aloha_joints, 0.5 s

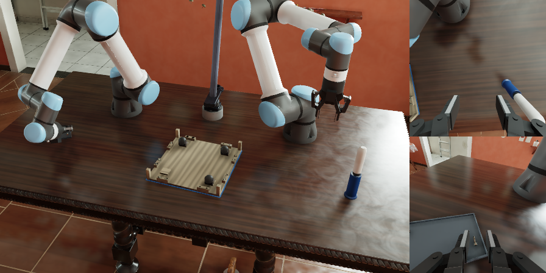R joints -29 26 113 85 123 -31, 359 -584 50, -85 -15 -50, -25 96 14, 26. L joints -46 -35 124 89 90 -51, 329 504 276, 0 0 -100, 9 100 0, 56. Camera 1724 401 1075, -80 -20 -56, -25 97 1
[-0.804, -0.608, 2.166, 1.559, 1.567, -0.892, 0.65, -0.507, 0.454, 1.969, 1.485, 2.148, -0.540, 0.30]

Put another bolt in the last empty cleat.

[-0.803, -0.608, 2.166, 1.559, 1.568, -0.891, 0.65, -0.504, 0.458, 1.969, 1.491, 2.152, -0.533, 0.13]
